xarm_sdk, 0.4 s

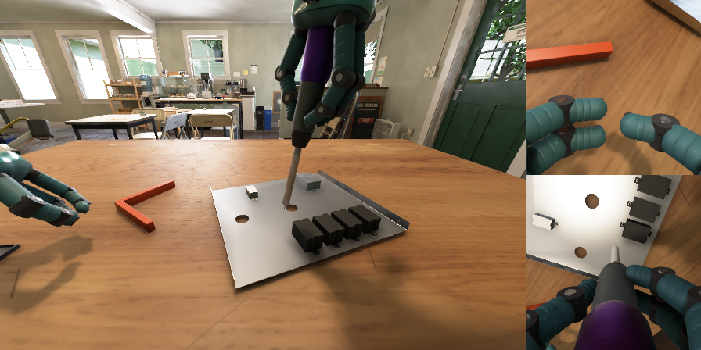R 450 -56 208, 1 14 -99, -76 -64 -10, 20, tips 0 -19 145, 12 18 146, -12 18 147. L 423 273 59, 9 -63 -77, -76 -55 35, 9, tips 0 14 129, 12 -13 131, -12 -13 130. Base. Head 0 24. Camera 194 0 232, 91 0 -41, 0 -100 0
right.set_servo_cartesian([450.1, -55.7, 208.2, -174.1, 5.6, -49.0])
right.set_gripper_position(133)
right.move_thumb(0.0, -19.0, 145.2)
right.move_index(11.5, 17.7, 145.9)
right.move_middle(-11.5, 17.9, 146.6)
left.set_servo_cartesian([423.0, 273.4, 58.5, 155.5, -31.9, -40.7])
left.set_gripper_position(61)
left.move_thumb(0.0, 13.5, 129.4)
left.move_index(11.5, -12.6, 130.8)
left.move_middle(-11.5, -12.6, 130.5)
base.move(0.0, 0.0, 0.0)
head.move(0.0, 24.1)

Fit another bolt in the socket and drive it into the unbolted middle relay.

right.set_servo_cartesian([434.9, -134.8, 200.2, -178.8, 0.4, -66.1])
right.set_gripper_position(30)
right.move_thumb(0.0, 12.8, 128.3)
right.move_index(11.5, -5.5, 135.7)
right.move_middle(-11.5, -8.6, 135.3)
left.set_servo_cartesian([393.4, 356.6, 57.1, 173.3, -18.9, -55.5])
left.set_gripper_position(64)
left.move_thumb(0.0, 13.4, 129.7)
left.move_index(11.5, -12.9, 130.8)
left.move_middle(-11.5, -13.1, 131.1)
head.move(0.0, 24.2)
